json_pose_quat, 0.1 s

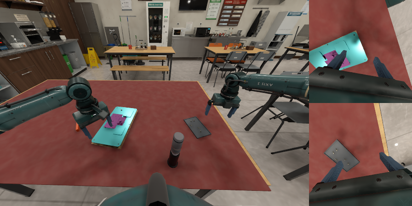R 541 -345 106, 0 0 -100, -15 -99 0, 110. L 401 249 133, 0 0 -100, -72 70 0, 82. Base. Camera 115 1 509, 79 2 -61, 2 -100 0
{"right": {"position": [0.541, -0.345, 0.106], "rotation": [0.002, 0.997, -0.073, -0.002], "gripper": 0.110}, "left": {"position": [0.401, 0.249, 0.133], "rotation": [0.002, 0.389, -0.921, -0.001], "gripper": 0.082}, "base": [0.000, 0.000, 0.000]}

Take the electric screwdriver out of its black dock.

{"left": {"position": [0.401, 0.250, 0.133]}, "base": [0.000, -0.009, 0.000]}
